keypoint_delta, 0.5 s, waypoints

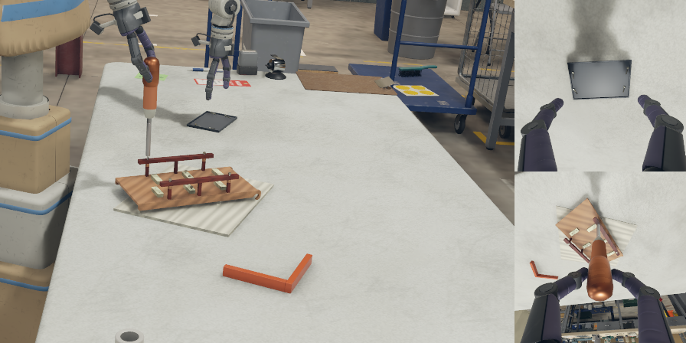R -184 472 1755, 40 91 -1, 13 -4 99, 29, tips 0 -24 145, 0 21 146. L -50 640 2263, 0 100 0, 32 0 95, 114, tips 0 66 146, 0 -65 147. Base. Camera 739, 3 36 93, 100 -9 0

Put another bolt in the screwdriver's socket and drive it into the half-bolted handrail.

R500503501502499514498500485t500524490i500466483 L500500500499500496502500504t500499500i500500500 B500500500
